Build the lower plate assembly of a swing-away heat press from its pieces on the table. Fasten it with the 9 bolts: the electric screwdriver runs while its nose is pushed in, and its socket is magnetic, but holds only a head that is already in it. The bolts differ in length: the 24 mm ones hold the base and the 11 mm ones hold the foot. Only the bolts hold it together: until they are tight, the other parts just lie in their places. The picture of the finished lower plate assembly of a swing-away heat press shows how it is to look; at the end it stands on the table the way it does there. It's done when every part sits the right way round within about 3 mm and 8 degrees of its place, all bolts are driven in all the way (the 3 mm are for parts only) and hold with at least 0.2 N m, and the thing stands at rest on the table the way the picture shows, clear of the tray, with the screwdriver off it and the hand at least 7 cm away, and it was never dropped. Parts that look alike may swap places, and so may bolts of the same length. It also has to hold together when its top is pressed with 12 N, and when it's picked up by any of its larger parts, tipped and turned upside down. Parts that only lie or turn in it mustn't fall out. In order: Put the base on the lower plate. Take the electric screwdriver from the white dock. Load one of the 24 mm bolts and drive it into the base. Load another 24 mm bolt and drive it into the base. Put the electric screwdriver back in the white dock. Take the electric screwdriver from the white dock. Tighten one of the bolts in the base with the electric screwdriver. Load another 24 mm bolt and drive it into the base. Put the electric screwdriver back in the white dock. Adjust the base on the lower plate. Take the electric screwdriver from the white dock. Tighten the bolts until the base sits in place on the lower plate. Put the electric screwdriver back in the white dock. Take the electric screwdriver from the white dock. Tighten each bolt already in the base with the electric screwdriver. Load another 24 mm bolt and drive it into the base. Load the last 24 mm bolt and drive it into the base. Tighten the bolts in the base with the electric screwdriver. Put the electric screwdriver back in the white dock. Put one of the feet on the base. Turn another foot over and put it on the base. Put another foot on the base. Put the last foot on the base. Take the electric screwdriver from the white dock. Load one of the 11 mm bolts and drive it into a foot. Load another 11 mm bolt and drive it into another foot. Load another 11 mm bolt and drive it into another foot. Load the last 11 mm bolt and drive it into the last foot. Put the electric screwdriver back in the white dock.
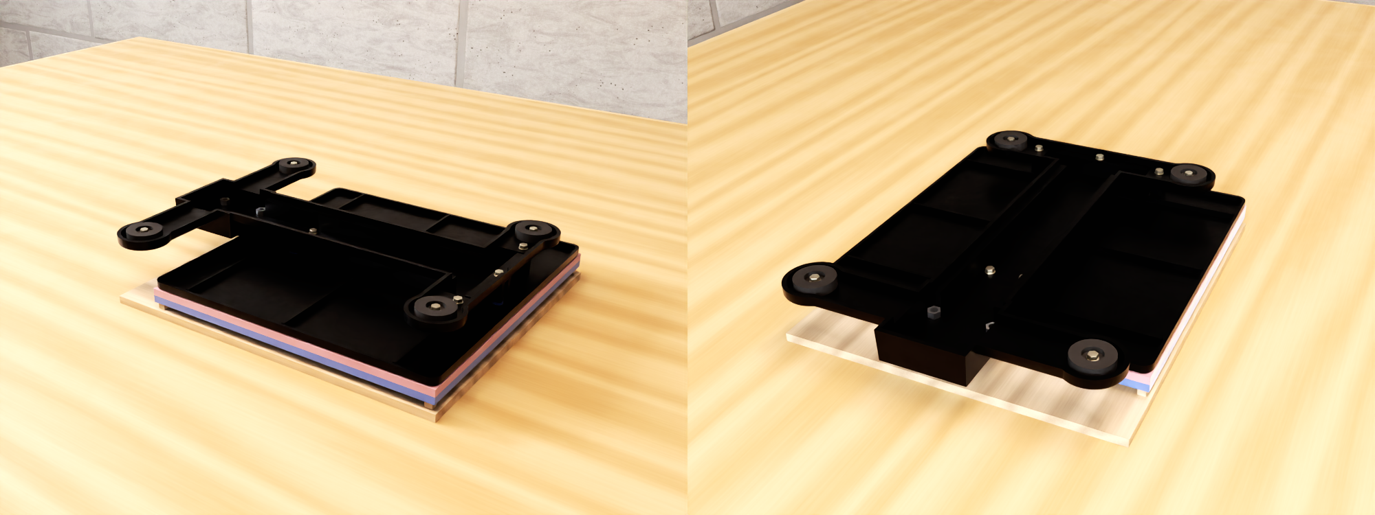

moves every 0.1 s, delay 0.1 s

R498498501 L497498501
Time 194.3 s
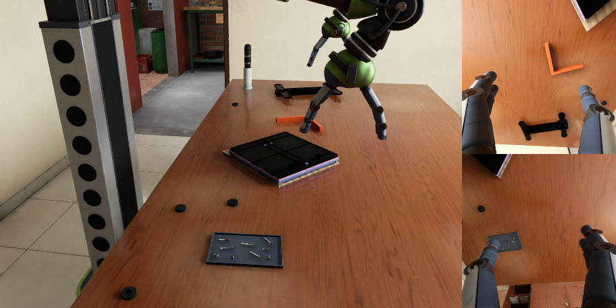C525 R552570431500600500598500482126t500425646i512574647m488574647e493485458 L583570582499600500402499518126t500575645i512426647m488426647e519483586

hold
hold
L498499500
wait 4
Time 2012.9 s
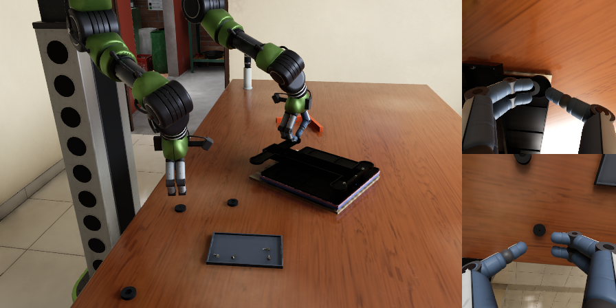C525 R465614447501600495507495400033t500474630i512525631m488524631e413529494 L544614521497600497568504573018t500518630i512483631m488483631e476521562

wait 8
L499498500
hold
L499497501
L499497501
L499496501t500502500i500499500m500499500
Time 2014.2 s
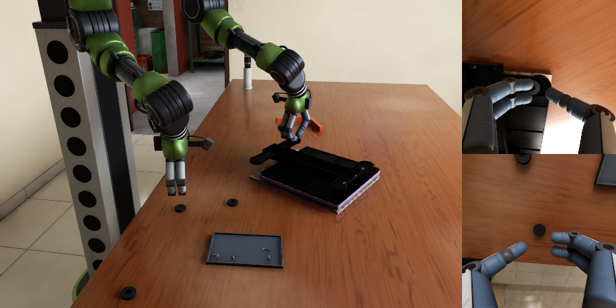C525 R465614447501600495507495400033t500474630i512525631m488524631e413529494 L544614521497600497568504573018t500518630i512483631m488483631e476521562

L500496501i500498500m500498500
L500495501
L500494501t500504500i500496500m500496500
L500492501t500501500i500499500m500499500
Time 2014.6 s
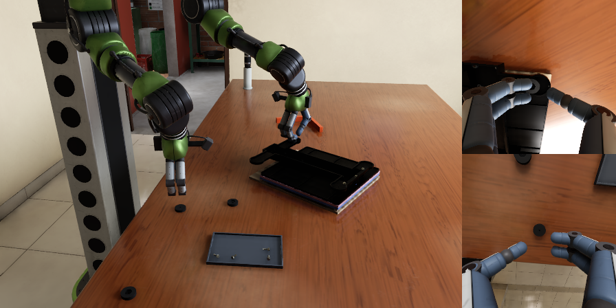C525 R465614447501600495507495400033t500474630i512525631m488524631e413529494 L544612521497600497568504573022t500520630i512481631m488481631e475521563

L499488500t500506500i500494500m500494500
L499483500
L499480500
L499479501
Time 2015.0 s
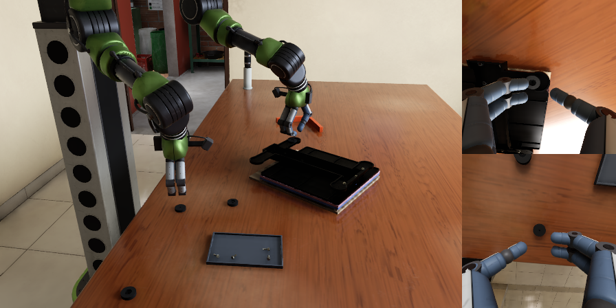C525 R465614447501600495507495400033t500474630i512525631m488524631e413529494 L544608521497600497568504573033t500526630i512476631m488476631e473522564

L499484502
hold
L500495501
hold
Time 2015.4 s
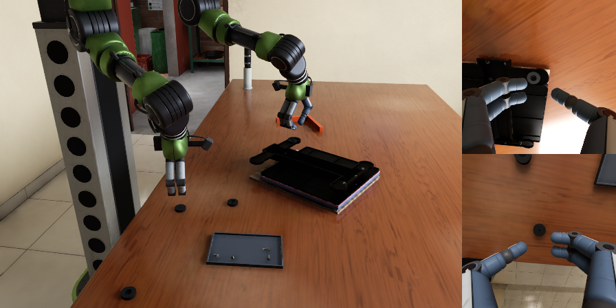C525 R465614447501600495507495400033t500474630i512525631m488524631e413529494 L544604521497600497568504573034t500526630i512475631m488475631e472523566

hold
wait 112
L499501500
L498503500501501499500
L498508499502501498500
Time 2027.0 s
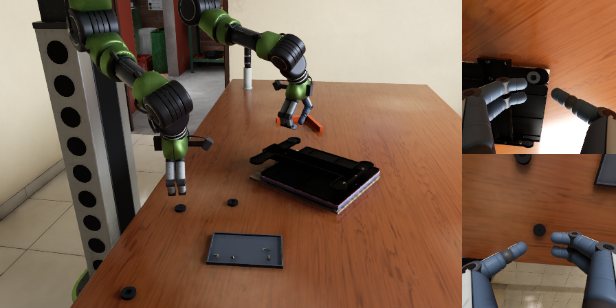C525 R465614447501600495507495400033t500474630i512525631m488524631e413529494 L544604521497600497568504573034t500526630i512475631m488475631e472523565

L497512498504501496500
L496514498504501496500
L495515497504501495500
L496513498504501496500
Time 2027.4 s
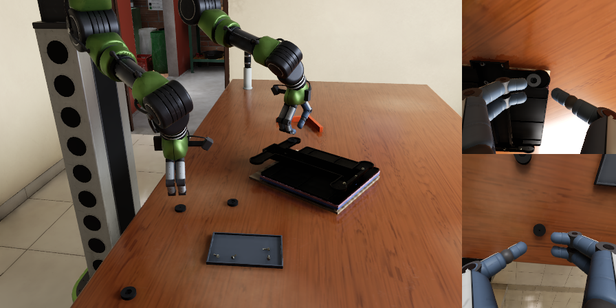C525 R465614447501600495507495400033t500474630i512525631m488524631e413529494 L544609521501600502569498572034t500526630i512475631m488475631e473522563

L497510499503501497500
L498506500
hold
hold
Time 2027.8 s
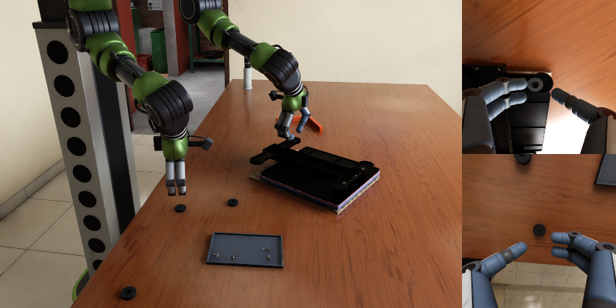C525 R465614447501600495507495400033t500474630i512525631m488524631e413529494 L543611520503600504569494572034t500526630i512475631m488475631e473521561

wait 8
L499500501
L499502501
L499504501
L499505500
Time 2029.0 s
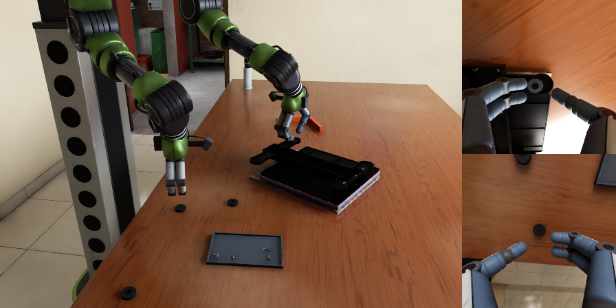C525 R465614447501600495507495400033t500474630i512525631m488524631e413529494 L543612520504600504569494572034t500526630i512475631m488475631e474521561

L499505500
L499505501
L499504501
L499503501
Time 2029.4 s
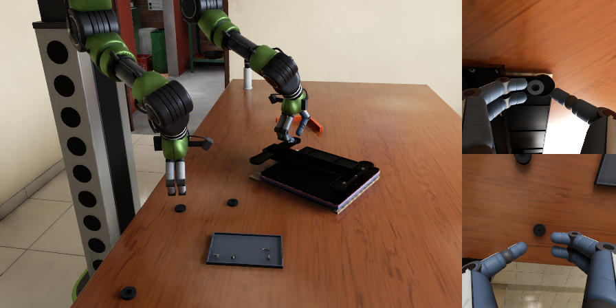C525 R465614447501600495507495400033t500474630i512525631m488524631e413529494 L543614520504600504569494572034t500526630i512475631m488475631e474520560

L500502501
L500502501
L500502501
L499503501
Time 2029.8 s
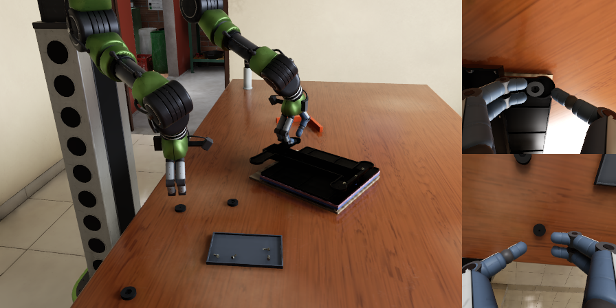C525 R465614447501600495507495400033t500474630i512525631m488524631e413529494 L543615520504600504569494572034t500526630i512475631m488475631e475520560

L499499501
hold
hold
hold
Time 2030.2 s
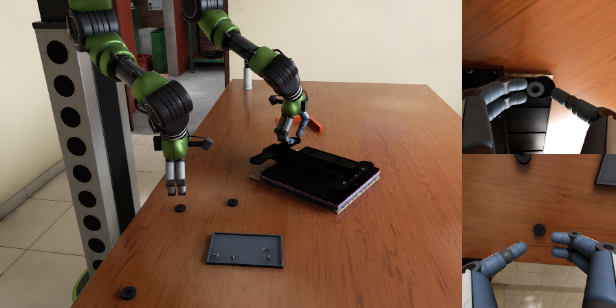C525 R465614447501600495507495400033t500474630i512525631m488524631e413529494 L543615520504600504569495572034t500526630i512475631m488475631e475520560

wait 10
L500500501
hold
L501500502
L502500503
L502500503
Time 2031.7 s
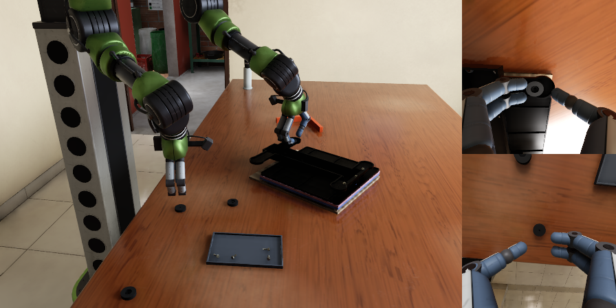C525 R465614447501600495507495400033t500474630i512525631m488524631e413529494 L544614520504600504569495572034t500526630i512475631m488475631e475520560

L502500504
L502500504
L502500504
L502500504
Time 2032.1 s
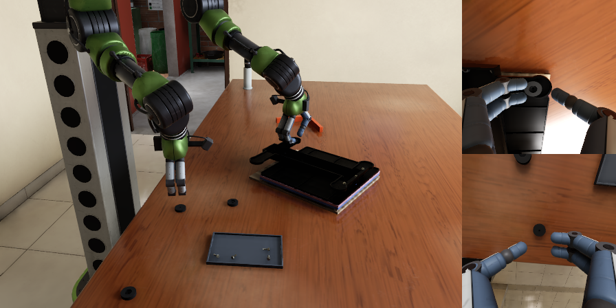C525 R465614447501600495507495400033t500474630i512525631m488524631e413529494 L544615521504600504569495572034t500526630i512475631m488475631e475520560

L502499504
L502499504
L502499504
L502500504
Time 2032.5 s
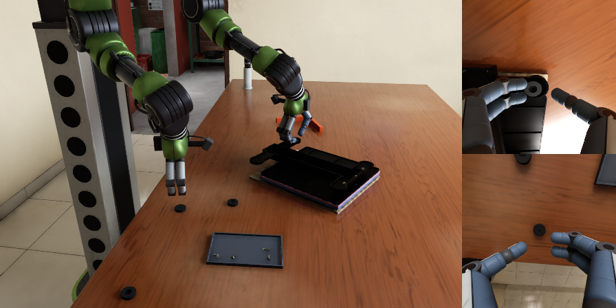C525 R465614447501600495507495400033t500474630i512525631m488524631e413529494 L545615522503600504569495572034t500526630i512475631m488475631e475520561

hold
hold
L500500502
hold
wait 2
